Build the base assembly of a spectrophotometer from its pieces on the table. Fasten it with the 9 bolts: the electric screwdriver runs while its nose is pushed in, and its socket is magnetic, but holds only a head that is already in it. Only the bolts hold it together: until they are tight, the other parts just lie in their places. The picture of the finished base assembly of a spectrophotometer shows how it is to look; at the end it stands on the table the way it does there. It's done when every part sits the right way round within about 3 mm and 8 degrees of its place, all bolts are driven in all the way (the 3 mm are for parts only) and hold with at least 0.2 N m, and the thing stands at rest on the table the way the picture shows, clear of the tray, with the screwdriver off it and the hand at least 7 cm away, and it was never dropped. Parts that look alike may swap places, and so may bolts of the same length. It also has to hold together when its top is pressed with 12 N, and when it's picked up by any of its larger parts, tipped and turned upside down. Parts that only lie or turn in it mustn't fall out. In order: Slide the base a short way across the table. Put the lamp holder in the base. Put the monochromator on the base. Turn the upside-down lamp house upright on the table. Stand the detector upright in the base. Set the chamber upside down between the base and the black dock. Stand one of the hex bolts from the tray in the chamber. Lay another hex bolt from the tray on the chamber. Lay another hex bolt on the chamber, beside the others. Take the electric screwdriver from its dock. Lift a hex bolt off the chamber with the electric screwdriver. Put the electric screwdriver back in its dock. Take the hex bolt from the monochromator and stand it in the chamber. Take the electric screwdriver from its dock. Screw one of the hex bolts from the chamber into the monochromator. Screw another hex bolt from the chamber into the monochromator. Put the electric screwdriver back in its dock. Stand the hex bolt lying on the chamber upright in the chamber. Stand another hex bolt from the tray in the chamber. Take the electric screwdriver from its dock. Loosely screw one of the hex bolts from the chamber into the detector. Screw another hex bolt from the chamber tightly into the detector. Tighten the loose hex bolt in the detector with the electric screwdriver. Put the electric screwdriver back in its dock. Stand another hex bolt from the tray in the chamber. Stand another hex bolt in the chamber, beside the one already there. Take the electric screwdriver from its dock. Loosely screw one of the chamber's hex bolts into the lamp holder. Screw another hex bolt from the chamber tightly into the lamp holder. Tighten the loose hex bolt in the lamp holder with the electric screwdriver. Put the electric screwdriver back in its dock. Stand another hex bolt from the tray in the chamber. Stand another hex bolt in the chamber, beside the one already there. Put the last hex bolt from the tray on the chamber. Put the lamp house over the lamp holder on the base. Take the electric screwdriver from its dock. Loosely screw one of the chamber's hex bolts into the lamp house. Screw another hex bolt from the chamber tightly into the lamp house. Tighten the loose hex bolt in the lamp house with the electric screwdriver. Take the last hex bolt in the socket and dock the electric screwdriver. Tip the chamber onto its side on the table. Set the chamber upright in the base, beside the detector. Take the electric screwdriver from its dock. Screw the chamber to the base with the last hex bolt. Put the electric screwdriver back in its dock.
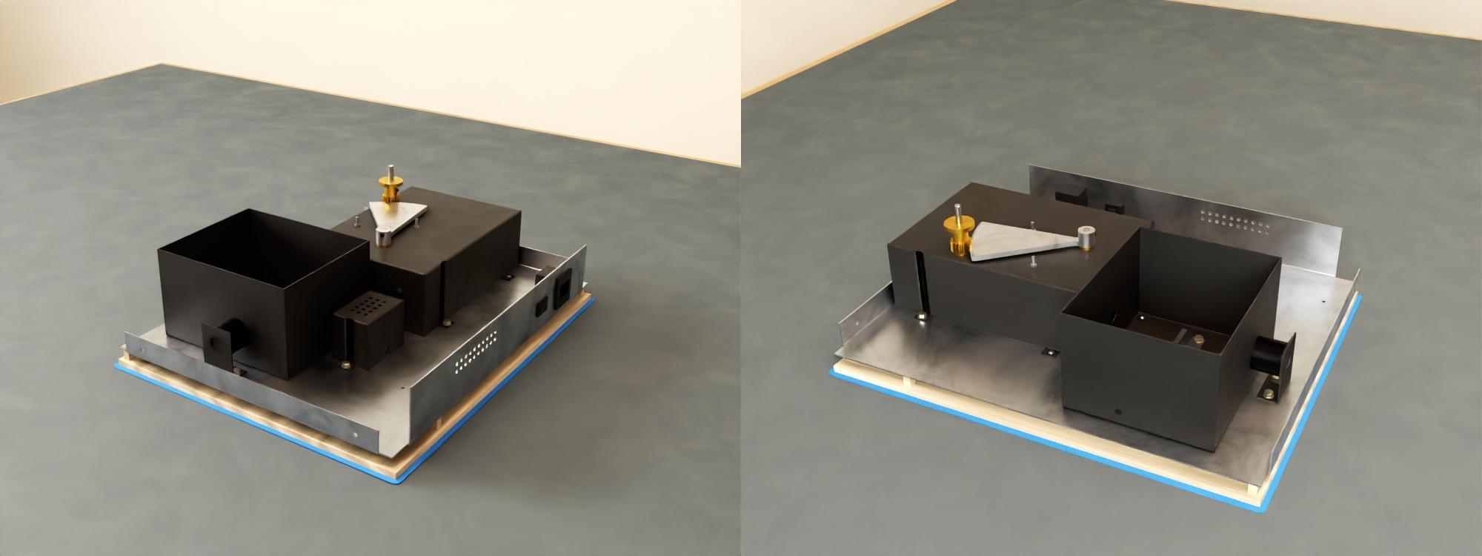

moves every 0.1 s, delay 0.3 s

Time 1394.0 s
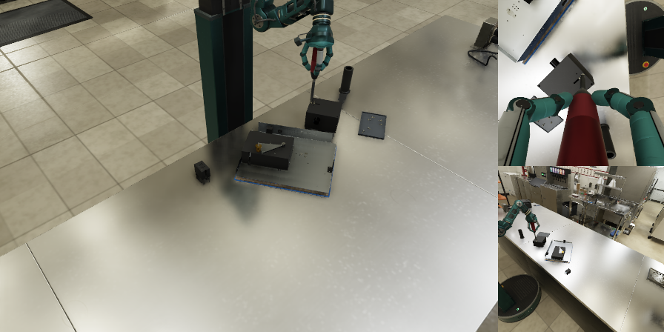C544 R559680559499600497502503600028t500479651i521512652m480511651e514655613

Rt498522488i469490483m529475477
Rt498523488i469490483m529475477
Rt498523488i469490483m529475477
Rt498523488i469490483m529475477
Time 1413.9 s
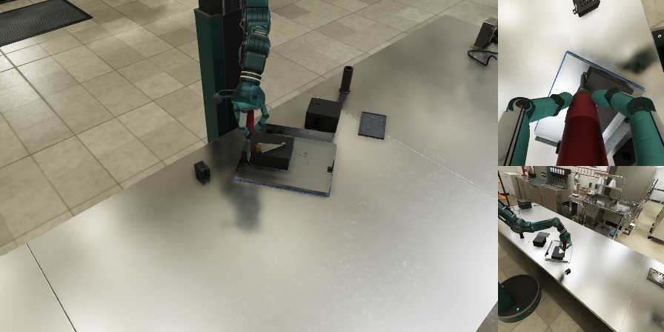C544 R499689488498600499533501594028t500480651i521512651m480511651e507641570

Rt498522488i468492482m529475476
Rt498522488i468492482m529475476
Rt498522488i468492482m529475476
Rt498522488i468492482m529475476
Rt498522488i468492482m529475476
Rt498522488i468492482m529475476
Rt498522488i468492482m529475476
Rt498522488i468492482m529475476
Rt498522488i468492482m529475476
Rt498522488i468492482m529475476
Rt498522488i468492482m529475476
Rt498522488i468492482m529475476
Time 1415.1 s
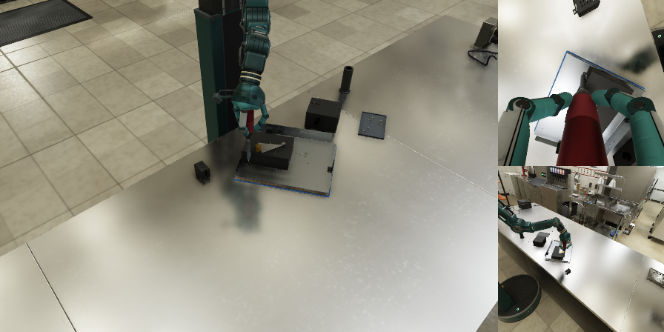C544 R499689488498600499533501594028t500480651i521512651m480511651e507641570

Rt498522488i468492482m529475476
Rt498522488i468492482m529475476
Rt498522488i468492482m529475476
Rt498522488i468492482m529475476
Rt498522488i468492482m529475476
Rt498522489i468492483m529475477
Rt498522489i468492483m529475477
Rt498522488i468492482m529475476
Rt498522488i468492483m529475476
Rt498522488i468492483m529475476
Rt498522488i468492483m529475477
Rt498522488i468492483m529475477
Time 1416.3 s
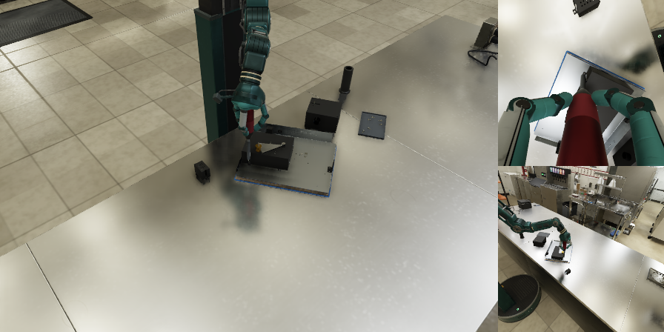C544 R499689488498600499533501594028t500480651i521512652m480511651e507641570

Rt498522488i468492483m529475476
Rt498522488i468493483m529475476
Rt498522488i468493483m529475476
Rt498522488i468493483m529475477
Rt498522488i468493482m529475476
Rt498522488i468493483m529475476
Rt498522488i468493483m529475476
Rt498522488i468493483m529475477
Rt498522488i468493483m529475477
Rt498522488i468493483m529475476
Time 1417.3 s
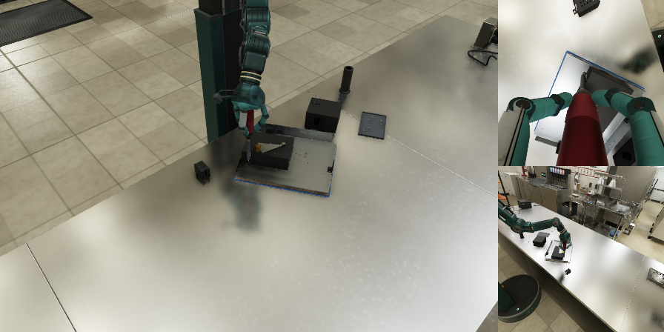C544 R499689488498600499533501594028t500480651i521512652m480511651e507641570

Rt498522488i468493483m529475476
Rt498522488i468493483m529475476
Rt498522488i468493483m529475477
Rt498522488i468493483m529475477
Rt498522488i468493483m529475476
Rt498522488i468493483m529475476
Rt498522488i468493483m529475476
Rt498522488i468493483m529475477
Rt498522488i468493483m529475477
Rt498522488i468493483m529475476
Rt498522488i468493483m529475476
Rt498522488i468493483m529475476
Rt498522488i468493483m529475477
Rt498522488i468493483m529475477
Rt498522488i468493483m529475476
Rt498522488i468493483m529475476
Rt498522488i468493483m529475476
Rt498522488i468493483m529475477
Rt498522488i468493483m529475477
Rt498522488i468493483m529475476
Rt498522488i468493483m529475476
Rt498522488i468493483m529475476
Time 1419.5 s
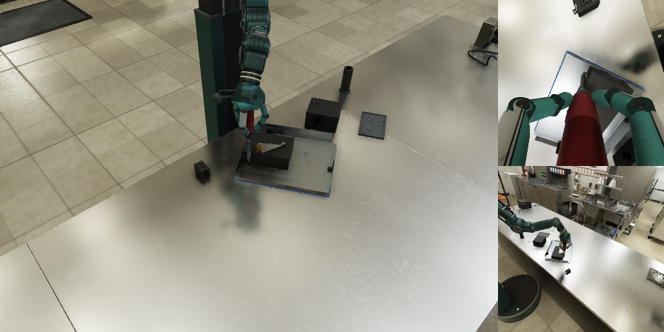C544 R499689488498600499533501594028t500480651i521512652m480511651e507641570

Rt498522488i468493483m529475477
Rt498522488i468493483m529475477
Rt498522488i468493483m529475476
Rt498522488i468493483m529475476
Rt498522488i468493483m529475476
Rt498522488i468493483m529475477
Rt498522488i468493483m529475477
Rt498522488i468493483m529475476
Rt498522488i468493483m529475476
Rt498522488i468493483m529475476
